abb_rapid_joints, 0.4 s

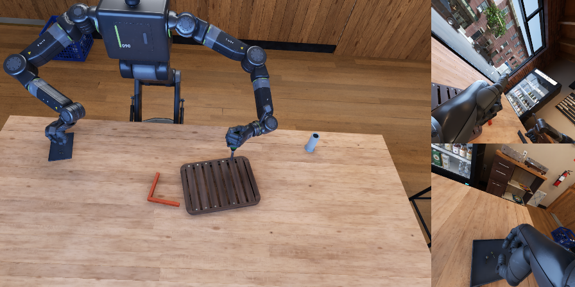R joints 65 46 -86 103 49 -113 169, 426 -320 798, 20 -6 -98, -32 -95 0, 4, tips 17 33 107, 18 61 108, 7 44 74, -10 40 66, -21 39 59. L joints 38 70 -58 64 11 75 146, 449 387 970, -11 -99 7, -99 9 -14, 0, tips 65 -95 79, 22 -34 66, 5 -31 64, -11 -27 58, -27 -39 73. Torso joints 283. Base. Camera 1212 330 1881, -61 3 -79, -2 100 6
T_ROB_R: MoveAbsJ [64.7,46.2,-85.5,103.1,48.7,-113.1,168.9], vmax, fine, tool0;
T_ROB_R: g_MoveTo 4.4;
T_ROB_R: Set_thumb [17.3,33.1,106.6];
T_ROB_R: Set_index [18.1,61.1,108.0];
T_ROB_R: Set_middle [6.5,43.8,74.4];
T_ROB_R: Set_ring [-9.7,40.4,65.7];
T_ROB_R: Set_little [-21.1,39.2,59.4];
T_ROB_L: MoveAbsJ [37.7,69.7,-58.2,64.0,10.6,74.6,146.1], vmax, fine, tool0;
T_ROB_L: g_MoveTo 0.0;
T_ROB_L: Set_thumb [65.2,-94.6,79.3];
T_ROB_L: Set_index [22.0,-33.6,66.3];
T_ROB_L: Set_middle [5.4,-30.8,63.9];
T_ROB_L: Set_ring [-11.0,-27.3,58.4];
T_ROB_L: Set_little [-27.5,-38.8,72.7];
Set_torso [283.0];
Set_base [0.0,0.0,0.0];

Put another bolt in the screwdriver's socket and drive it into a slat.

T_ROB_R: MoveAbsJ [64.8,46.1,-85.5,103.1,48.8,-113.2,168.8], vmax, fine, tool0;
T_ROB_R: g_MoveTo 4.3;
T_ROB_R: Set_thumb [17.2,34.0,107.1];
T_ROB_R: Set_index [17.8,60.8,107.9];
T_ROB_R: Set_middle [6.5,43.5,74.2];
T_ROB_R: Set_ring [-9.7,40.4,65.8];
T_ROB_R: Set_little [-20.9,39.4,59.4];
T_ROB_L: MoveAbsJ [37.4,68.9,-58.4,62.7,10.7,75.3,146.1], vmax, fine, tool0;
T_ROB_L: Set_thumb [64.0,-95.2,79.3];
T_ROB_L: Set_index [22.1,-35.8,61.0];
T_ROB_L: Set_middle [5.3,-34.5,58.7];
T_ROB_L: Set_ring [-11.8,-29.7,55.2];
T_ROB_L: Set_little [-27.6,-38.9,70.1];
Set_base [0.0,0.2,0.0];
